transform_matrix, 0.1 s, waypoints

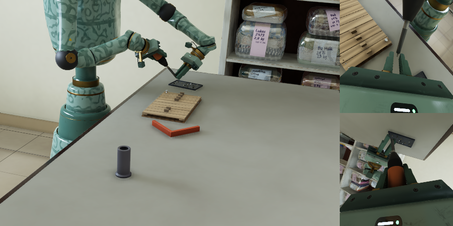R 347 55 178, 40 80 -45, -84 13 -52, 37. L 423 107 83, -53 -45 -71, -65 76 0, 16. Base. Camera 902 -1881 643, -23 91 -34, 96 27 6
right matrix: 0.358 -0.843 0.401 0.347 -0.590 0.129 0.797 0.055 -0.724 -0.522 -0.451 0.178; gripper: 0.037
left matrix: -0.544 -0.648 -0.533 0.423 -0.464 0.761 -0.453 0.107 0.699 0.000 -0.715 0.083; gripper: 0.016
base: 0.000 0.000 0.000

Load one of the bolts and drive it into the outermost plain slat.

right matrix: 0.359 -0.843 0.400 0.347 -0.588 0.128 0.799 0.054 -0.725 -0.522 -0.450 0.179; gripper: 0.000
left matrix: -0.543 -0.655 -0.526 0.423 -0.474 0.756 -0.451 0.107 0.693 0.004 -0.721 0.083; gripper: 0.018
base: 0.000 -0.001 0.000
